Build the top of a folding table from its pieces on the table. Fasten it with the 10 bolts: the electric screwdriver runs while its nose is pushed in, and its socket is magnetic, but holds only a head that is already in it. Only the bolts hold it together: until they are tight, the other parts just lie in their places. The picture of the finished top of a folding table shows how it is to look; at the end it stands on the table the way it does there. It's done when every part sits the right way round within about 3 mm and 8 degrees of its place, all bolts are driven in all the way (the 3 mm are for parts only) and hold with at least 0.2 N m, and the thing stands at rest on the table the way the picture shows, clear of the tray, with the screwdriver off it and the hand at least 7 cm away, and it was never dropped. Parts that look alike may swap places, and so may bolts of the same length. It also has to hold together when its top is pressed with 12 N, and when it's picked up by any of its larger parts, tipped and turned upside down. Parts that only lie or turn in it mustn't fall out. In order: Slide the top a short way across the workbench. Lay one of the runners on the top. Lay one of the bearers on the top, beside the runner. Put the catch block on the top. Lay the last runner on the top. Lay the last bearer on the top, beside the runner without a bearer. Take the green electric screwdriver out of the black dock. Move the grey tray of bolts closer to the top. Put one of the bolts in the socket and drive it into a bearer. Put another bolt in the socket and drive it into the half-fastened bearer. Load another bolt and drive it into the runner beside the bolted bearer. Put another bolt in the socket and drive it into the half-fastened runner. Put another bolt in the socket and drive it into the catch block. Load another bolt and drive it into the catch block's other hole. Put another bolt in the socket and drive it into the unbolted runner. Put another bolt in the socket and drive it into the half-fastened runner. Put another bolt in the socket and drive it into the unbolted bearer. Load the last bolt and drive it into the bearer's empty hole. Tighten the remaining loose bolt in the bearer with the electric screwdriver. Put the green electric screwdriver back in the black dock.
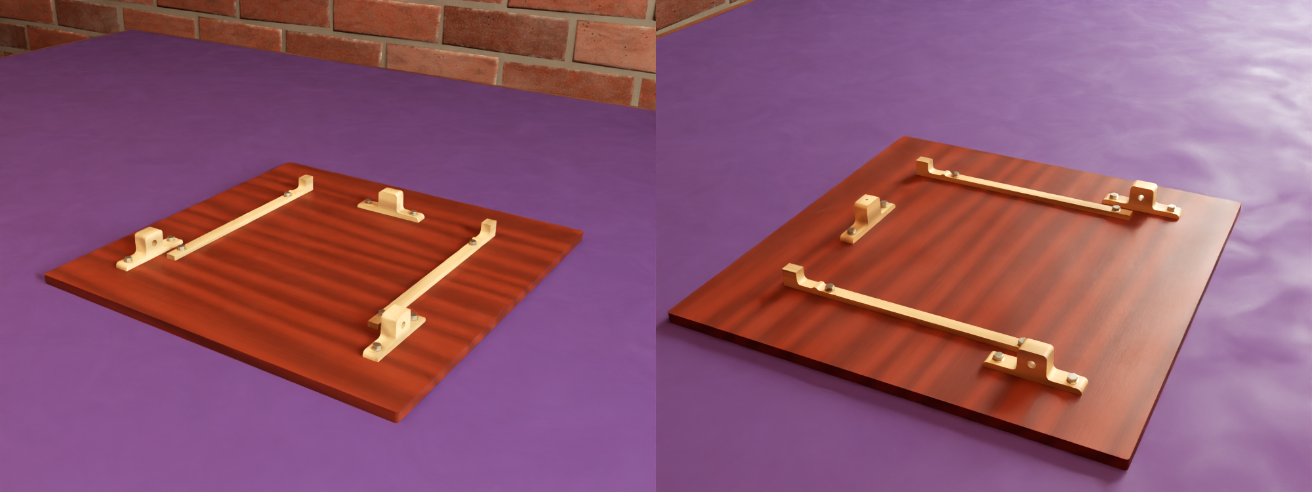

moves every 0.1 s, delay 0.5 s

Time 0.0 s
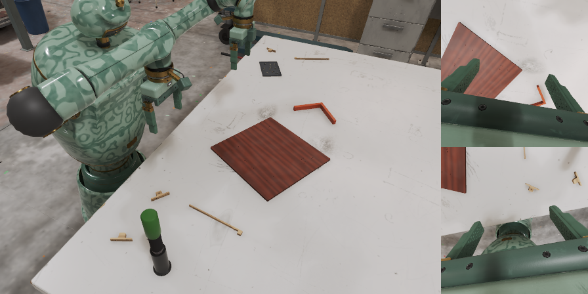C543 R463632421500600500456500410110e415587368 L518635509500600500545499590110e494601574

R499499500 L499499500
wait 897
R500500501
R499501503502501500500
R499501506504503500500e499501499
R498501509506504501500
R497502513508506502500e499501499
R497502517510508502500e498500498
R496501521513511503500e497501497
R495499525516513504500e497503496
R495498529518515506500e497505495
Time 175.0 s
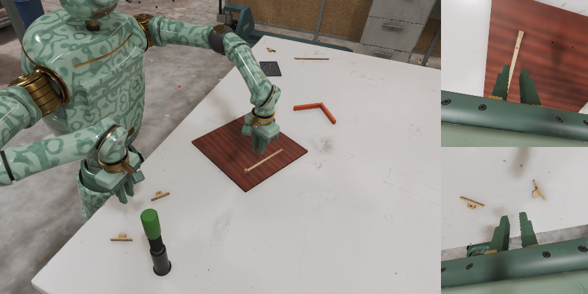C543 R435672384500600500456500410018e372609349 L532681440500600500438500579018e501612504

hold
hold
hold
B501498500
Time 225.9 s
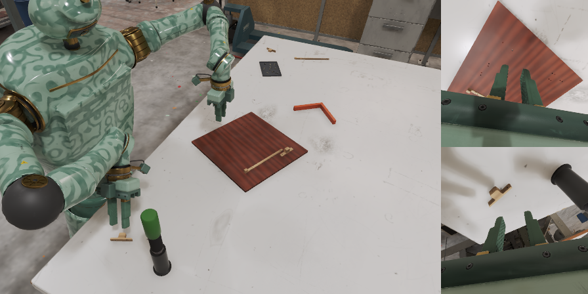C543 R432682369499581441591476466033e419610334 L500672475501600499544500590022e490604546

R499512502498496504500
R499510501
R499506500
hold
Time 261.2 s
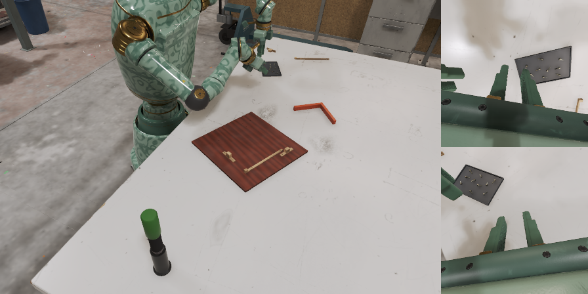C543 R550677571556571543562498422028e478661490 L549673600500600499544501590022e538605669

B499509500
hold
hold
hold
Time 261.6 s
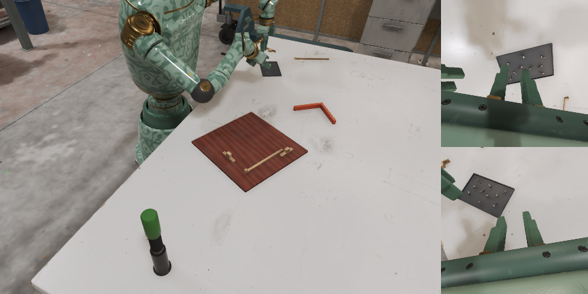C543 R554677582556571543562498422028e483661502 L553673611500600499544501590022e542605681

hold
hold
hold
hold
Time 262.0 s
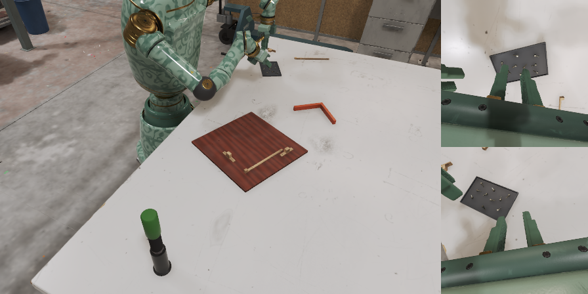C543 R555677585556571543562498422028e484661506 L554673614500600499544500590022e544605685

hold
hold
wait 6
R498499498 L501500501500500500496
R496499494500501502500 L505501503500499500500
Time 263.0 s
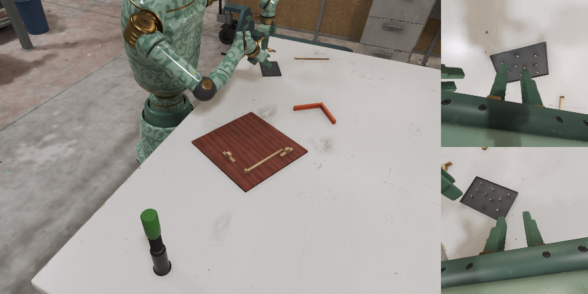C543 R555677585556571543562498422028e484661505 L554673614500600499544500590022e544605685

R492499488501503504500 L511502506500497500500
R487499480501506507500 L518504509500496500500
R481499471501508510500 L527506513500495500500
R476498464501510512500 L535508517500493500500
R472498459501511514500 L540509519500492500500
R470498456501513515500 L543509521500491499500
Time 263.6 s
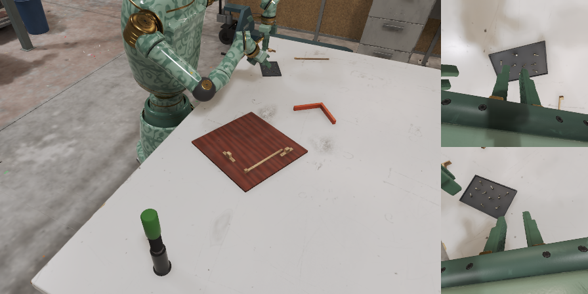C543 R554677583556572542561499421028e484661504 L556673615500600499543500590018e543605685

R470498454500513515500 L544509522500491499500
R470497454499513515500 L545509522500491499500
R469497453499514515500 L546509522501491499500
R469498453499515515500 L546509522501491499500
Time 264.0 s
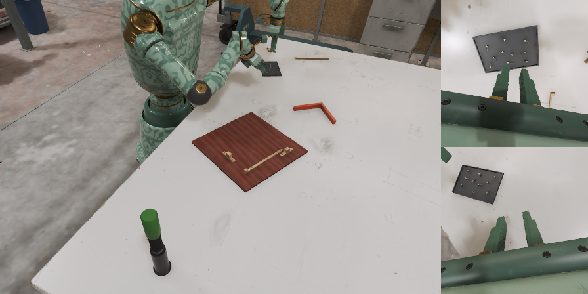C543 R545677570550579537550509414028e480659496 L568676621499600499535501594018e542607687

R468499452498515514500 L545509521500491499500
R468498453498515514500e471479474 L543510520500491499500
R469497454497515513500 L537512518500492499500
R469497454497515513500 L531515515500494499500
